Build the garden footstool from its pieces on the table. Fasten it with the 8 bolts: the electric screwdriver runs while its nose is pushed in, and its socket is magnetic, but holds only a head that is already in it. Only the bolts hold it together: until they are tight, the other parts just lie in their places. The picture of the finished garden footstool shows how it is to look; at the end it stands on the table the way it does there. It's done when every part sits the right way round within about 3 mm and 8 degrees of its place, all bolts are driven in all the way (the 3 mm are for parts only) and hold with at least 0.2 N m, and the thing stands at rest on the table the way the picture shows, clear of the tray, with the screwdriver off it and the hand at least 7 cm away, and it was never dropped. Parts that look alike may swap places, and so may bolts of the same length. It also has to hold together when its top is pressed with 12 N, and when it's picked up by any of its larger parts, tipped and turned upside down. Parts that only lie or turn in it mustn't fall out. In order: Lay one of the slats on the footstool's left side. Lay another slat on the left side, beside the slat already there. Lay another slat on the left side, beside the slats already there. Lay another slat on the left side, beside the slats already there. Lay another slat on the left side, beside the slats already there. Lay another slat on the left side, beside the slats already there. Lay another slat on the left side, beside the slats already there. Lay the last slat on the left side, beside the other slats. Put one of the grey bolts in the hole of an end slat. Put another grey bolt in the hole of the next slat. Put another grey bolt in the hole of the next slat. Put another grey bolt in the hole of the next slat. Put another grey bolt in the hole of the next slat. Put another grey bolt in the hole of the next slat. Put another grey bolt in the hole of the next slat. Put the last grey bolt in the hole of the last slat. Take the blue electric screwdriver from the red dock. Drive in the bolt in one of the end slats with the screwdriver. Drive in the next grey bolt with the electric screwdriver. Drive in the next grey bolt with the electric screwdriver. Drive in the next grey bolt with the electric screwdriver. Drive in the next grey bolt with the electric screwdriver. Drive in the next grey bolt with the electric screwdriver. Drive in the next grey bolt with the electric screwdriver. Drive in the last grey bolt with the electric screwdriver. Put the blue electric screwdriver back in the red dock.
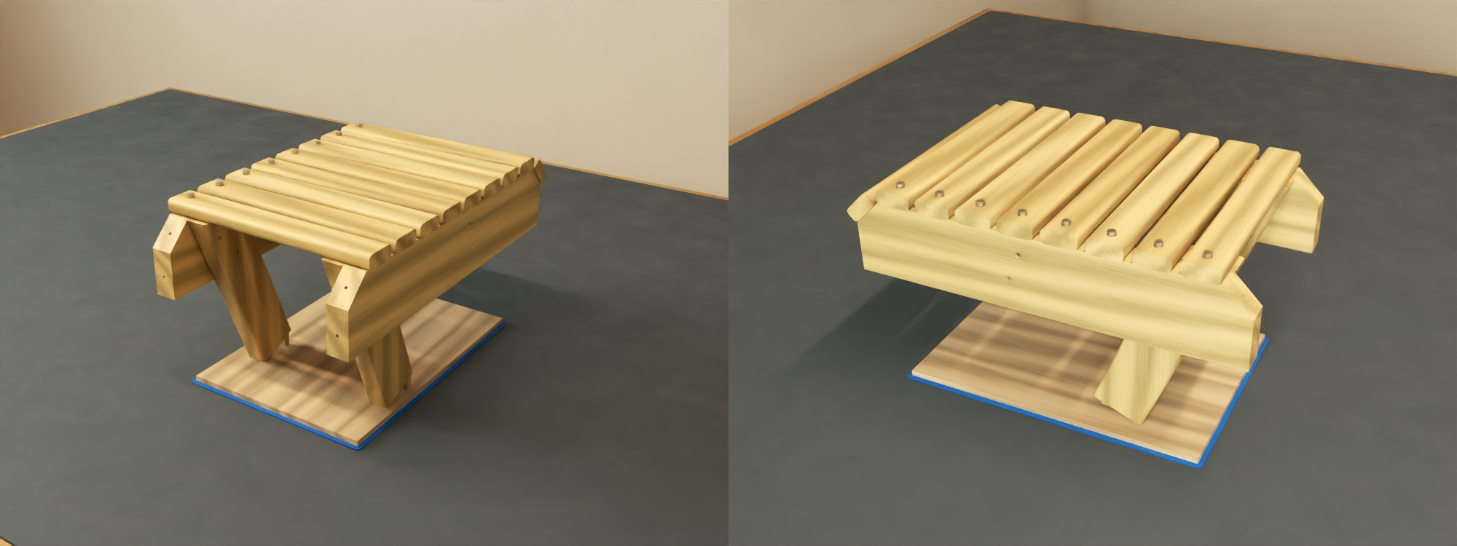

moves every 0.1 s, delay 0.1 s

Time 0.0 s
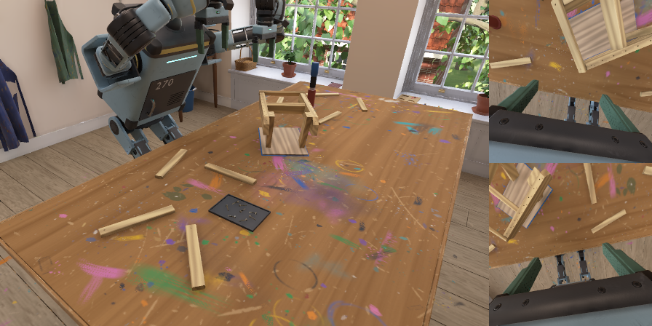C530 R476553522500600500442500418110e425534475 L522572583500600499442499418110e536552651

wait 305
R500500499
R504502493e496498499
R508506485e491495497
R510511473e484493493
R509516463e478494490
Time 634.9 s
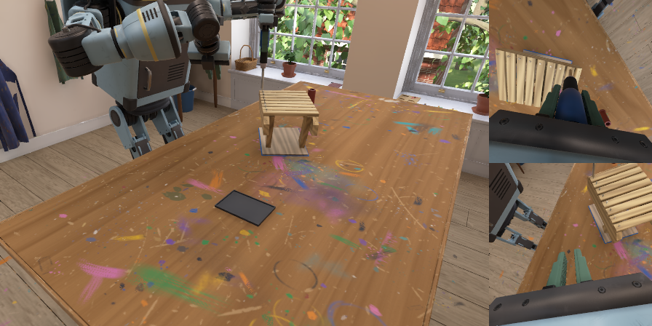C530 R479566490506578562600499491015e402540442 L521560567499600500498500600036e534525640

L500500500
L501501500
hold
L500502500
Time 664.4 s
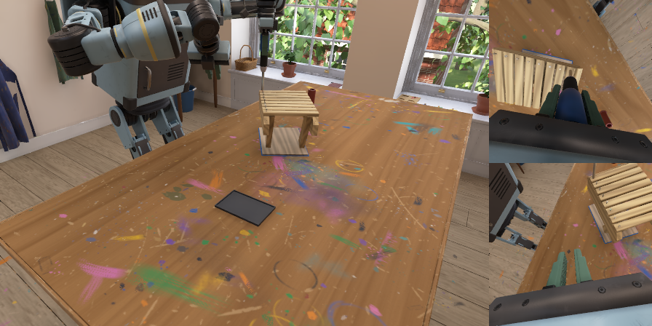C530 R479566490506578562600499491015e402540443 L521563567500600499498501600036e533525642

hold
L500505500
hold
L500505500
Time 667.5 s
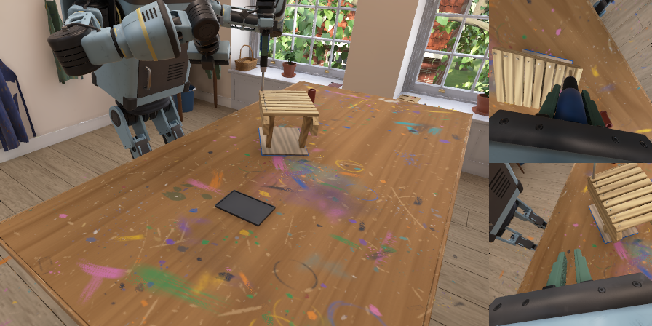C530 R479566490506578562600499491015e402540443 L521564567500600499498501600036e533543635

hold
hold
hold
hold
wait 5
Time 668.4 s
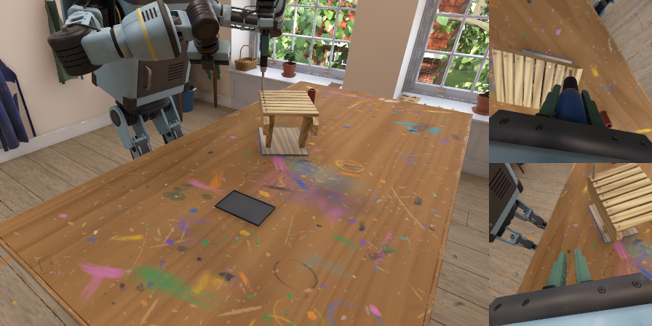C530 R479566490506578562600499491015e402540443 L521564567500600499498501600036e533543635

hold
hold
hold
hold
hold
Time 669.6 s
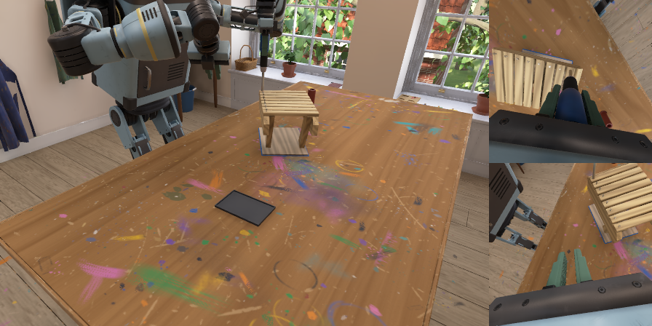C530 R479566490506578562600499491015e402540443 L521564567500600499498501600036e533543635

L500496500e501493501
L500492500
L500489500e502489500
L499487499
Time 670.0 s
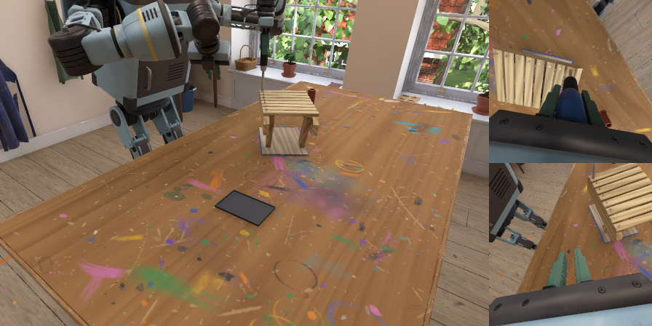C530 R480566490506578562600499491015e402540443 L521561567499600499498501600036e534539635

L500491496e501489497
L500495492e501489495
L500498488e501490492
L500499487
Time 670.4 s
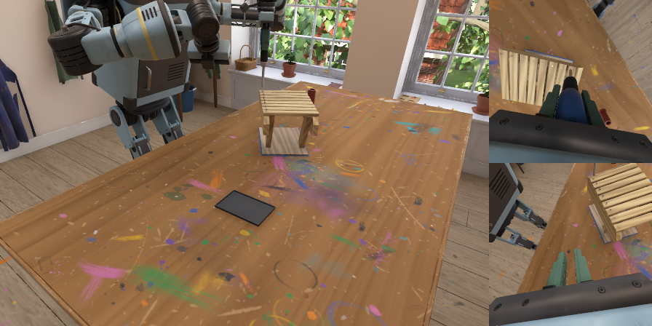C530 R479566490506578562600499491015e402540443 L521558565499600499498501600036e534535633

L500498486e501492489
L500500488e501491492
L500500492
L500500496e501495498
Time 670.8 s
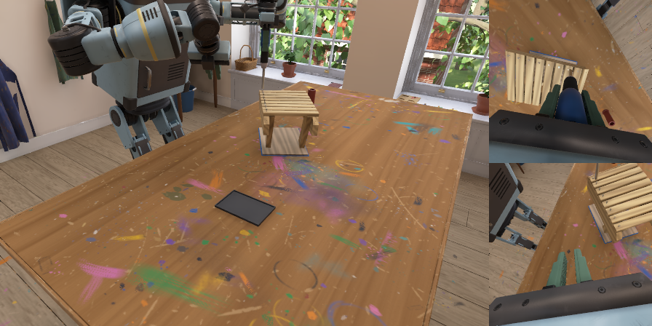C530 R479566490506578562600499491015e402540443 L521558559499600500498500600036e535532629

hold
hold
L500498500
hold
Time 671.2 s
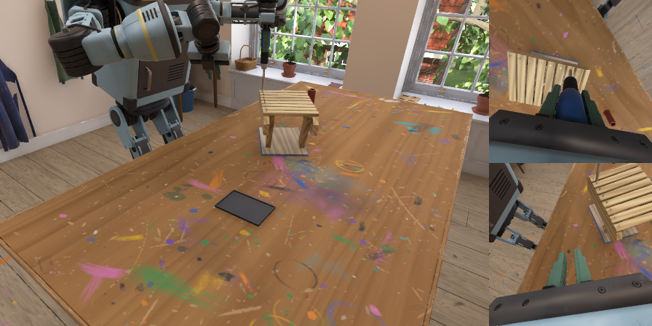C530 R479566490506578562600499491015e402540442 L521558558500600499498501600036e535532629

hold
hold
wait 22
L500500500e499496501
L501501500
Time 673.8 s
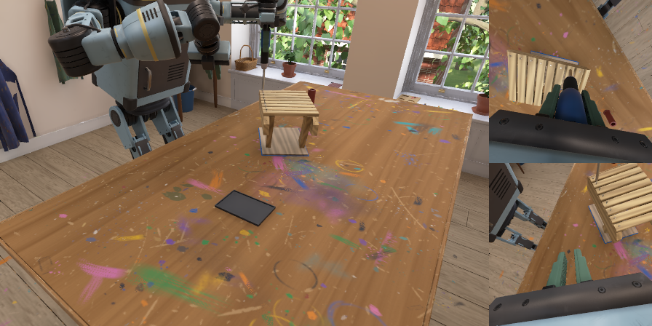C530 R479566490506578562600499491015e402540443 L521559558499600499498500600036e535531629

L501501500e500493503
L499504500
L499502500e500493502
hold
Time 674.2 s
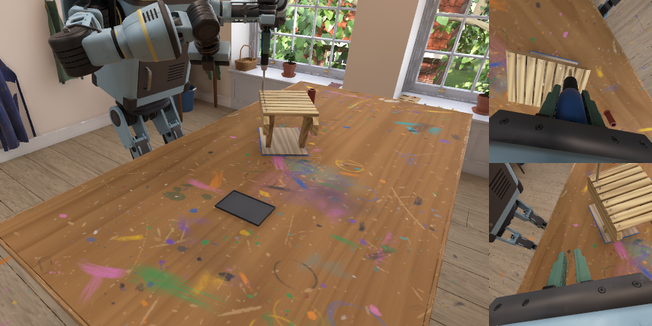C530 R479566490506578562600499491015e402540443 L521560558499600499498501600036e535529631

L500501500e499493503
hold
L500499500
hold
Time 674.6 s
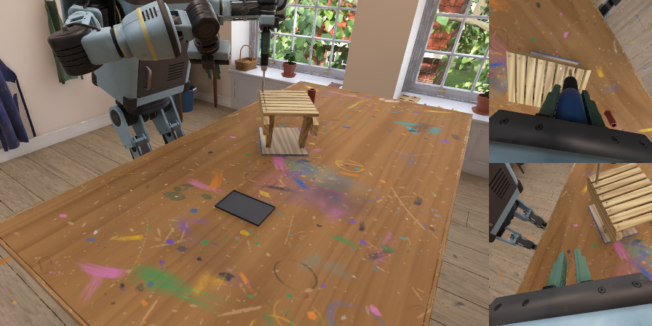C530 R479566490506578562600500491015e402540443 L521560558499600499498501600036e535527631

hold
hold
hold
hold
hold
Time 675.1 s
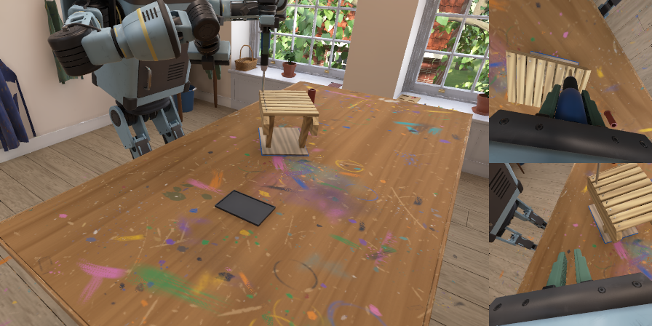C530 R479566490506578562600499491015e402540443 L521560558499600499498501600036e535527631

hold
hold
L500500500
L501501500
L501502500e500498501
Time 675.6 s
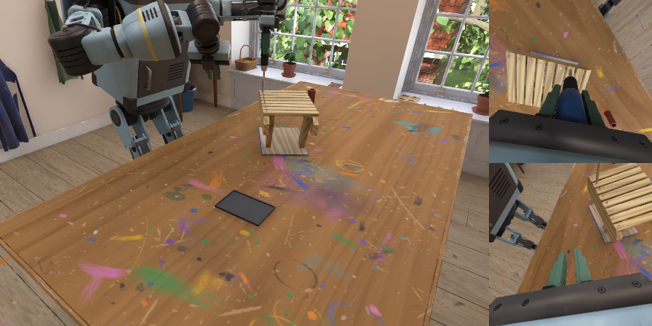C530 R479566490506578562600499491015e402540443 L521560558499600499498501600036e535527631

L500504500
L500505500e500496502
hold
hold
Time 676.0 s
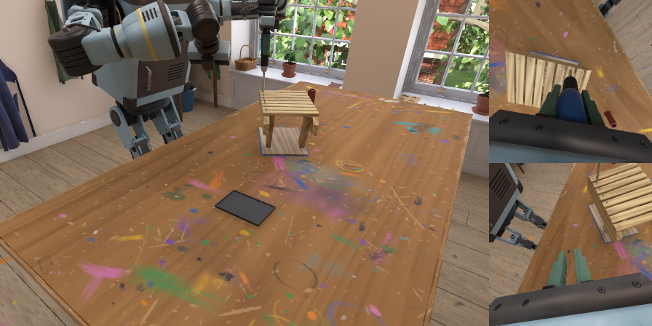C530 R479566490506578562600499491015e402540443 L521561558500600499498501600036e535526632

hold
hold
L500502500
hold
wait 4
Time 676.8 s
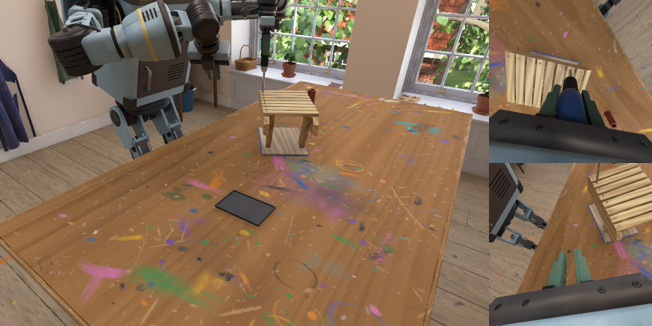C530 R479566490506578562600499491015e402540443 L521561558499600499498501600036e535526632

hold
L500503500
L500504500
L500505500
hold
L500504500
L500504500
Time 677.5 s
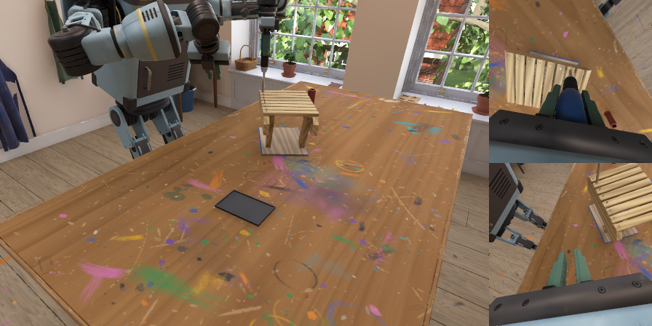C530 R479566490506578562600499491015e402540443 L521562558500600499498501600036e535526632

L500505500
hold
L500505500
hold
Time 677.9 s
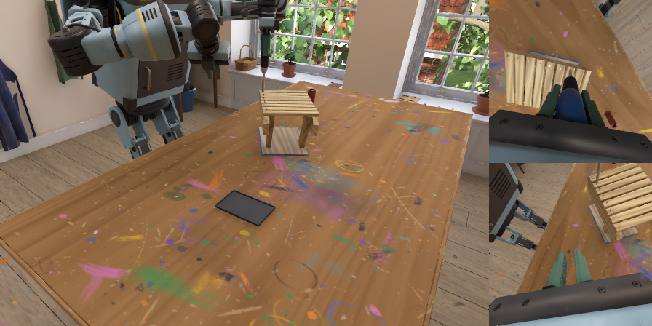C530 R479566490506578562600499491015e402540443 L521562558500600499498501600036e535526632

hold
L500505500
hold
hold
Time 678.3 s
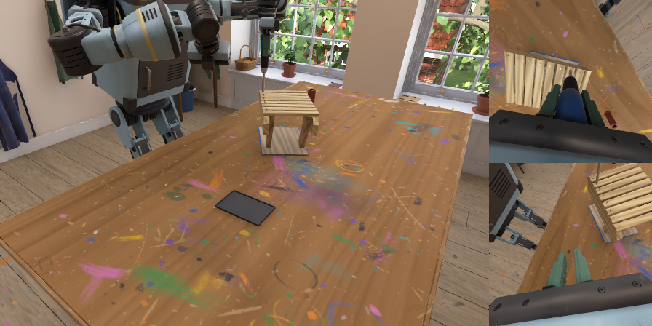C530 R479566490506578562600499491015e402540443 L521562558500600499498501600036e535526632

hold
L500505500
hold
hold
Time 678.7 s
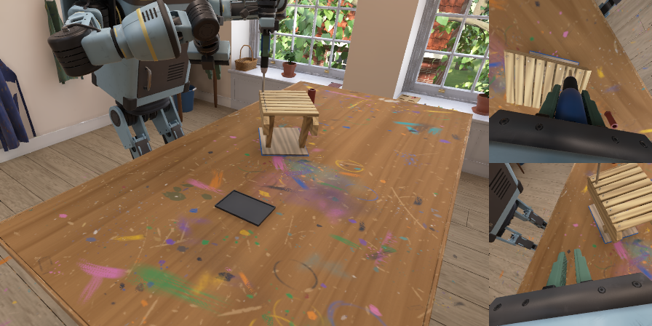C530 R479566490506578562600499491015e402540443 L521562558500600499498501600036e535526632

L500505500
hold
L500505500
hold
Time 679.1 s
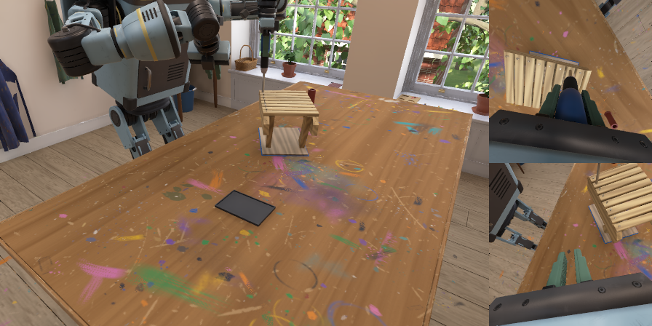C530 R479566490506578562600499491015e402540443 L521563558500600499498501600036e535526632

hold
L500505500
hold
L500505500
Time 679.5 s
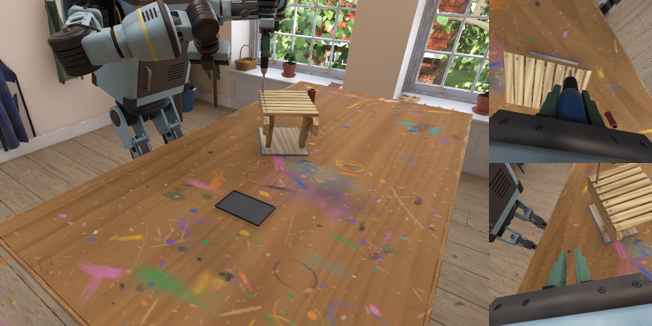C530 R479566490506578562600499491015e402540443 L521563558500600499498501600036e535527632

hold
hold
L500505500
hold
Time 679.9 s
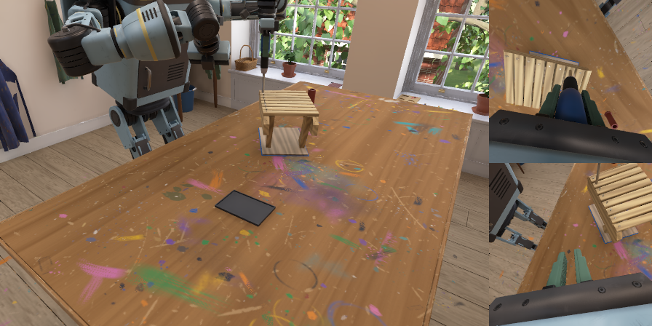C530 R479566490506578562600499491015e402540443 L521563558500600499498501600036e535527632

L500505500
hold
L500505500
hold
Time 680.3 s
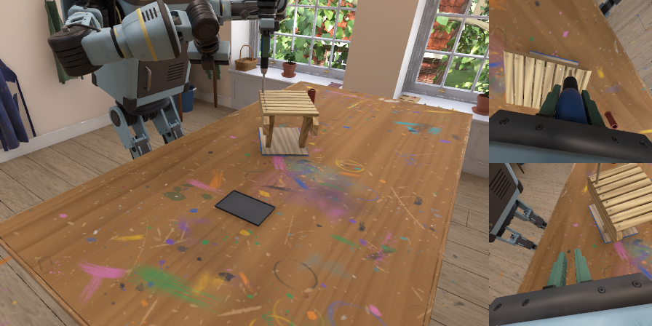C530 R479566490506578562600499491015e402540443 L521563558500600499498501600036e535527632

L500505500
hold
L500505500
hold
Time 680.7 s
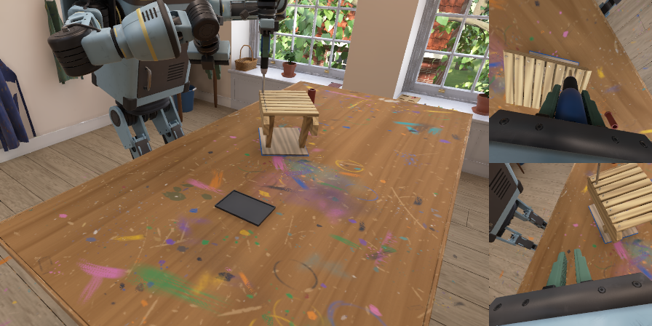C530 R479566490506578562600499491015e402540443 L521563558500600499498501600036e535527632

L500505500
hold
L500505500
hold
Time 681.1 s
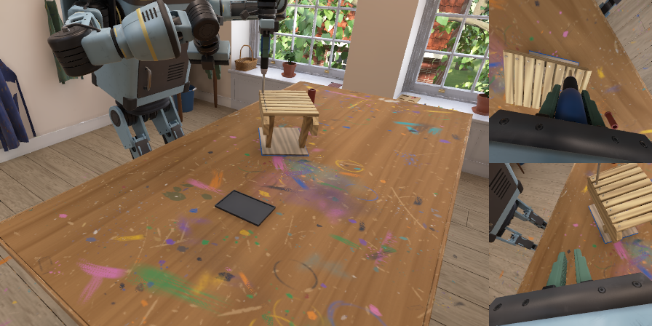C530 R479566490506578562600499491015e402540443 L521563558500600499498501600036e535527632

L500505500
hold
hold
L500505500
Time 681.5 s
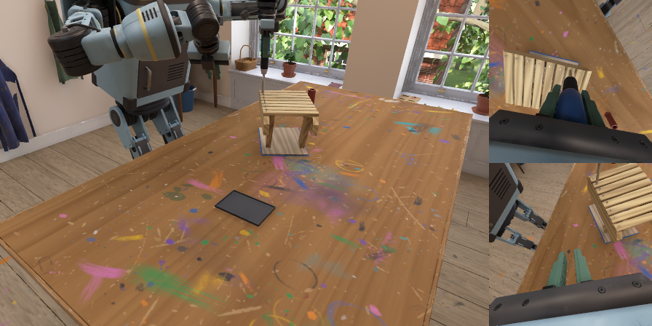C530 R479566490506578562600499491015e402540443 L521564558500600499497501600036e535527632

hold
hold
hold
Le497564479
hold
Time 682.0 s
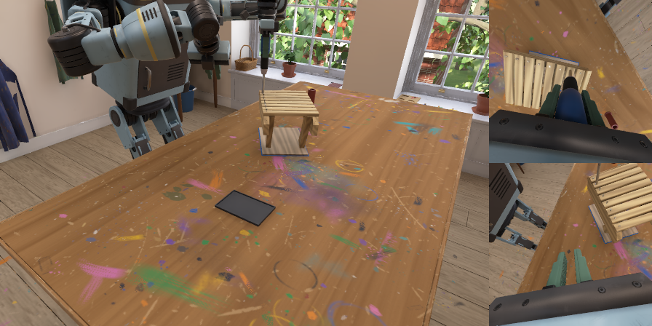C530 R479566490506578562600499491015e402540443 L521563558500600499499501600036e535532630

L502507501
L502505501
hold
hold
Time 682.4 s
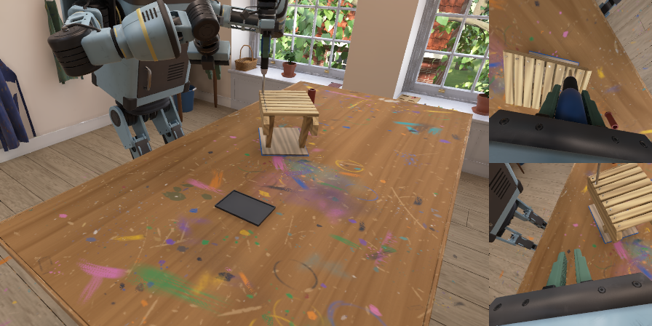C530 R479566490506578562600499491015e402540443 L521564558499600499498501600036e534542627

hold
hold
hold
hold
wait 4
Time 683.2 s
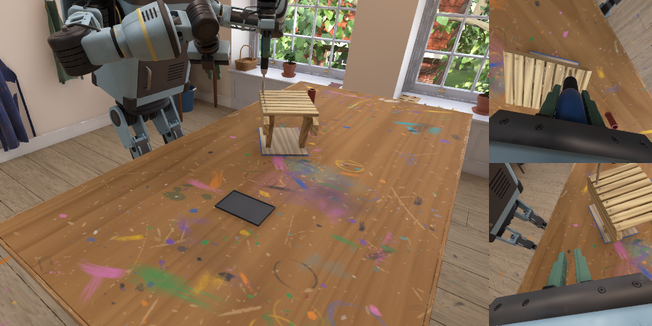C530 R479566490506578562600499491015e402540443 L521564558499600499498501600036e534542627

hold
hold
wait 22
L500500500
L500494500e501492500
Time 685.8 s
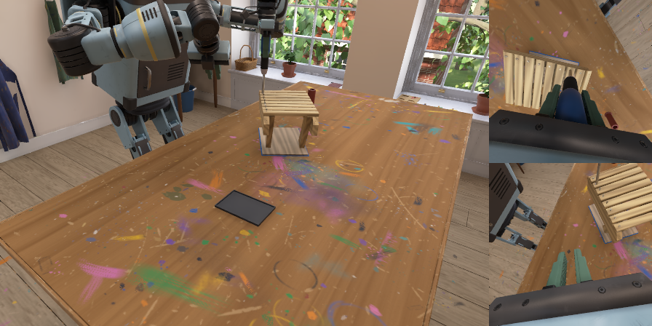C530 R479566490506578562600499491015e402540443 L521563558500600499498501600036e534542627

L500491500
L500488500e502487500
L499488498
L500492495e501489497
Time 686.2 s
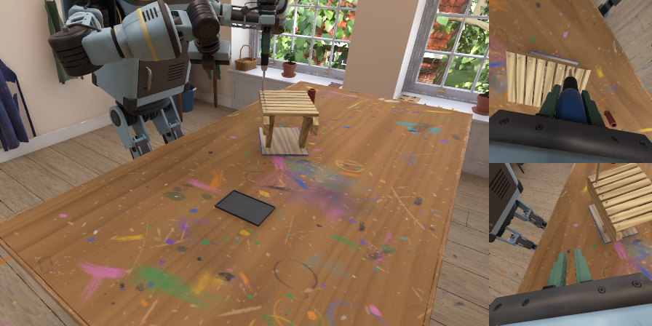C530 R479566490506578562600500491015e402540442 L521559558499600499498501600036e535538626

L500495491e500488495
L500498488
L500499487e500492490
L500500487e501490491
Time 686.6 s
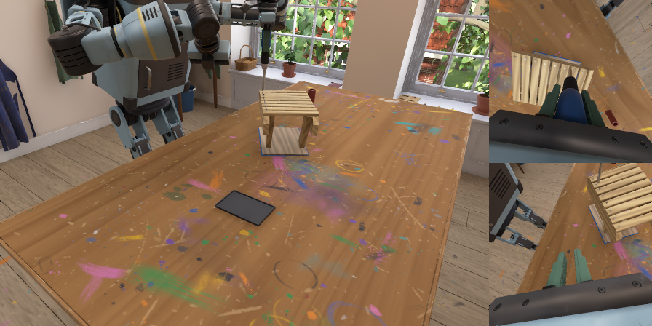C530 R479566490506578562600499491015e402540443 L521558553499600500498500600036e535534623

L500500490
L500501493e500494496
hold
hold
